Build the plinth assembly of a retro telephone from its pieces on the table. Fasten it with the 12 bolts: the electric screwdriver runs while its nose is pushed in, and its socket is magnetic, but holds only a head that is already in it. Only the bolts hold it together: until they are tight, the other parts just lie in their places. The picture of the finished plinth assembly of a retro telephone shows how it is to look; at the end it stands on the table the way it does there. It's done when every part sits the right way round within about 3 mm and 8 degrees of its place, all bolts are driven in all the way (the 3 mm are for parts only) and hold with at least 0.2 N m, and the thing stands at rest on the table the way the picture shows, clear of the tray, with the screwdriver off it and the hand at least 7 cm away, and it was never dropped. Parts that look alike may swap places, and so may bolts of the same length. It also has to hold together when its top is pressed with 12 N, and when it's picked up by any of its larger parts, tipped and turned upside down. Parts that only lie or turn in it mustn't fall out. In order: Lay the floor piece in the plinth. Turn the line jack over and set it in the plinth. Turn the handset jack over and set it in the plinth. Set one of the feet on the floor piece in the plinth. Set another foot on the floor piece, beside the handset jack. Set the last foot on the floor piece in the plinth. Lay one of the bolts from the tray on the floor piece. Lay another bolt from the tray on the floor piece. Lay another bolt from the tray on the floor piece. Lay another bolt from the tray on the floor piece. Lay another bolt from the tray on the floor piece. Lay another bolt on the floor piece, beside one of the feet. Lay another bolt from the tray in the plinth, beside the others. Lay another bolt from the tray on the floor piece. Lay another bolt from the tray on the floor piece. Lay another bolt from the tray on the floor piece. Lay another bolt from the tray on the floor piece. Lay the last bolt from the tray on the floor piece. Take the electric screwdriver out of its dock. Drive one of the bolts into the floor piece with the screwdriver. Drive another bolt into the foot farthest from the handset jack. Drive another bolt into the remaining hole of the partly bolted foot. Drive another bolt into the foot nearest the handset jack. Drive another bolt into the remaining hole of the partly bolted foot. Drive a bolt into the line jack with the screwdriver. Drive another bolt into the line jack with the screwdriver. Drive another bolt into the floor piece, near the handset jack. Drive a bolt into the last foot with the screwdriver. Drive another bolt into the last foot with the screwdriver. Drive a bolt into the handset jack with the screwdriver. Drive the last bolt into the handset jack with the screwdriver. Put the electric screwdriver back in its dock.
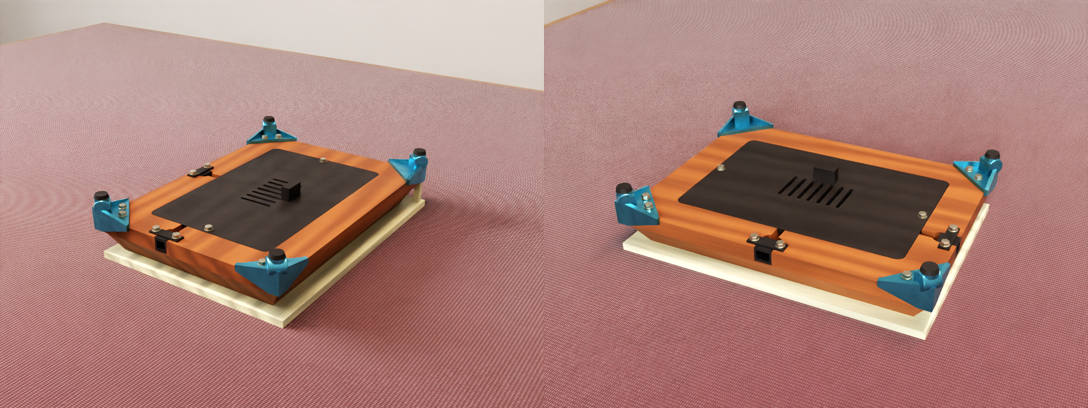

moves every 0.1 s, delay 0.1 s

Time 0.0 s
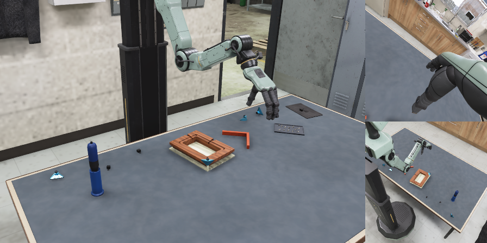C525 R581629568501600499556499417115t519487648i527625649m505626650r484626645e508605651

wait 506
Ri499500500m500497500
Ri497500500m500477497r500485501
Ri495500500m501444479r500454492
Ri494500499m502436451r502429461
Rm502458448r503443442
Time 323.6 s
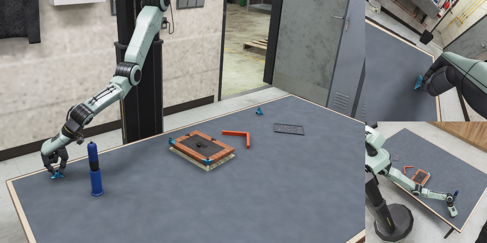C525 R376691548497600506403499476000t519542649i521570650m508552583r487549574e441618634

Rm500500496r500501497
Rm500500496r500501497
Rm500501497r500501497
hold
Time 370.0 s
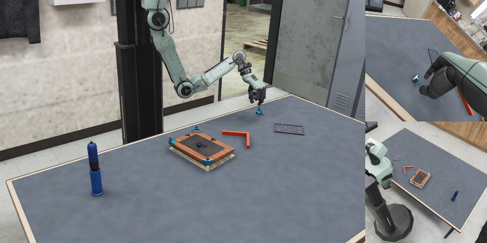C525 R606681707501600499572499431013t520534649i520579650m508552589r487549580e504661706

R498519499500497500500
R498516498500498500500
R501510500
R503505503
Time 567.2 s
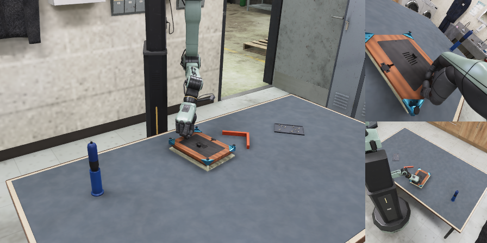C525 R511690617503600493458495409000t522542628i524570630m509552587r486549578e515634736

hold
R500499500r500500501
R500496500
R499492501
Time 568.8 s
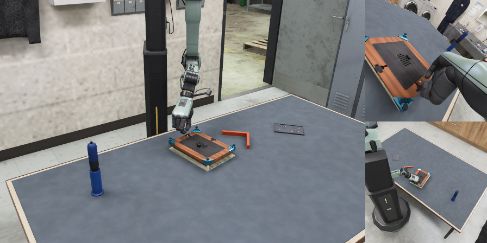C525 R507684619503600493458495409001t523541629i524571630m508552589r486549580e516633738

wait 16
R501499500500499500500t500499500i500501500
R507494502500496500500
R515490503500492500500
R524490505500487500500
R531493506500484500500
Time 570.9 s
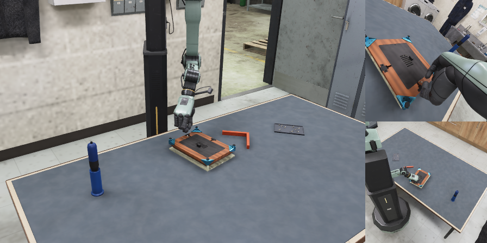C525 R510682620503600493464495407003t522540629i524572630m508552589r486549580e515633739

R534495507500483500500
R536496508501482500500
R536497507501482499500
R535497505501482499500
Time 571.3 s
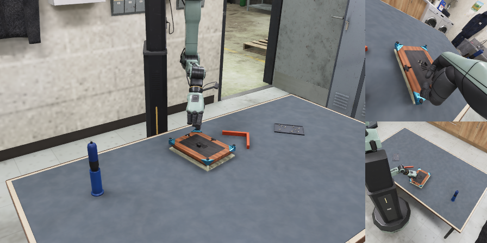C525 R525679623503600495489495401003t522540629i524572630m508552589r486549580e513633742

R535498505501482500500
R535499505500482500500
R535499506500482499500
R536499506501481499500
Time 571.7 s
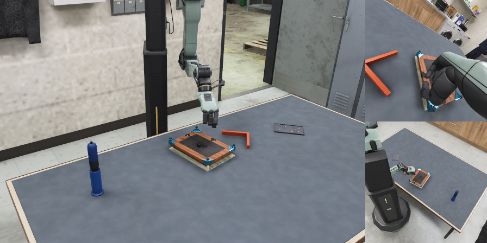C525 R540678626504600496516496401003t522540629i524572630m508552589r486549580e511633740

R536499506501481499500
R535500506501482499500
R535500506501482499500
R535500506500482499500
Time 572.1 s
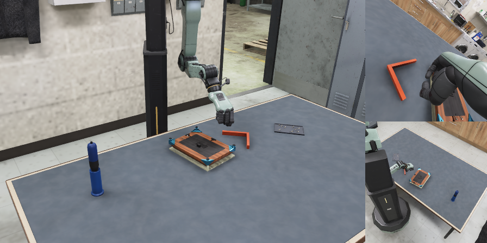C525 R556678629504600498542497410003t522540629i524572630m508552589r486549580e510634735

R535500506500482500500
R535501506501482500500
R535501506501482499500
R535501505501482499500
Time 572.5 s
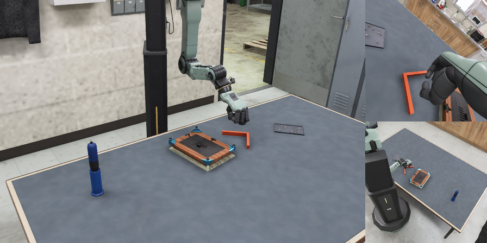C525 R571678632503600500565498424003t522540629i524572630m508552589r486549580e511635728

R534502505501482499500
R535502505501482500500
R535502505501482500500
R536502505501482499500
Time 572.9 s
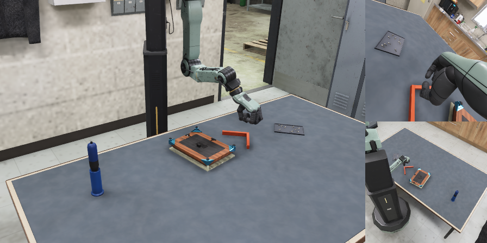C525 R586679635503600502584499445003t522540629i524572630m508552589r486549580e515635719

R536502505501482499500
R536502505500482500500
R535502505500482500500
R534502505501482499500
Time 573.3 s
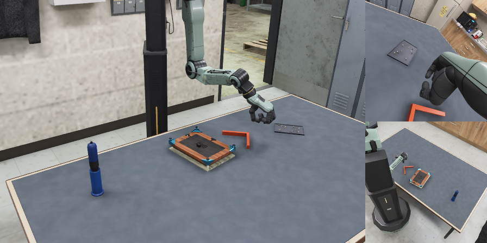C525 R602680637502600503595499470003t522540629i524572630m508552589r486549580e522635709

R534502505501483499500
R535503506501483500500
R535503507501482500500
R535503507500482500500
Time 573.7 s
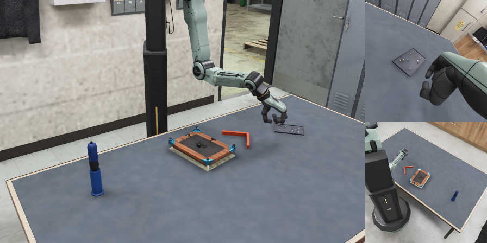C525 R616682640500600504600500496003t522540629i524572630m508552589r486549580e532632698

R536504506500482500500
R536505506501482499500
R535506506501483499500
R534507506500483500500
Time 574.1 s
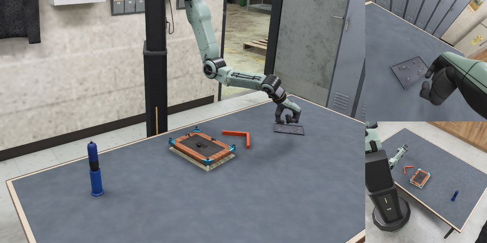C525 R632684643498600505597500524003t522540629i524572630m508552589r486549580e545626688

R531508505500484500500
R527508503500486500500
R523508503500489499500
R519510503500491499500
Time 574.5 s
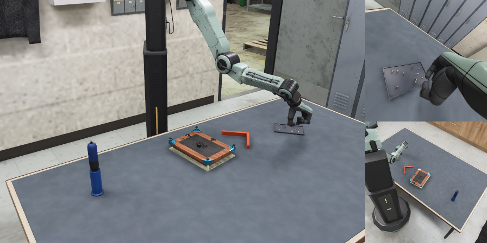C525 R645687645496600504588501547003t522540629i524572630m508552589r486549580e560616679

R513509503500494500500
R506504501
hold
R499500500500500499500
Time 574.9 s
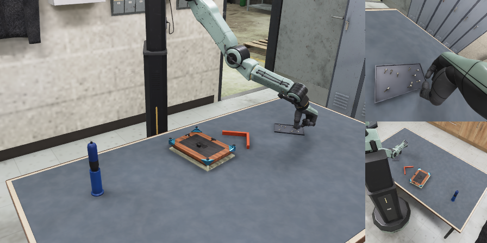C525 R651691646496600504583501555003t522540629i524572630m508552589r486549580e569607674

hold
hold
hold
hold
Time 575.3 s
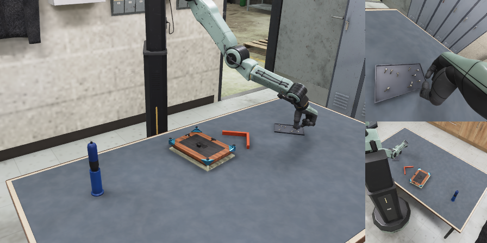C525 R651691646497600504583500556003t522540629i524572630m508552589r486549580e569608674

hold
hold
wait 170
R498505503
R496512506500499500500
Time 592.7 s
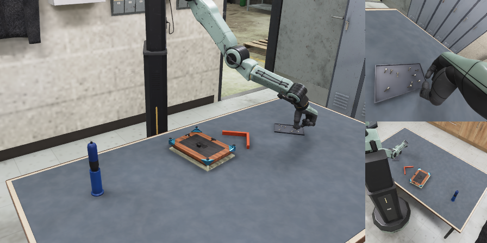C525 R651691646497600504583500555003t522540629i524572630m508552589r486549580e569608674

R495515508
R496513507500499500500
R498510504
R500507502
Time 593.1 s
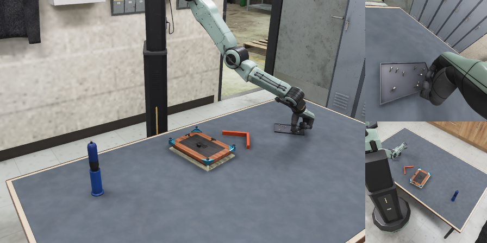C525 R649697649496600504582500557003t522540629i524572630m508552589r486549580e568609675

R500504501
R499504500
hold
hold
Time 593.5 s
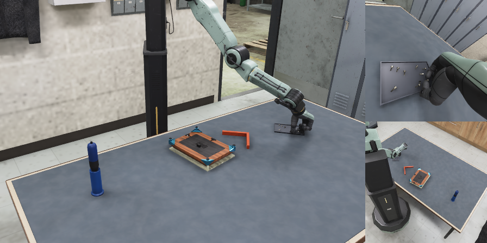C525 R649699649497600504582500557002t523541628i524572630m508552589r486549580e569608675

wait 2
Rt499500501
Rt499501501i500499501
Rt499505500i500496500
Ri500495500
Rt500504500i501495500
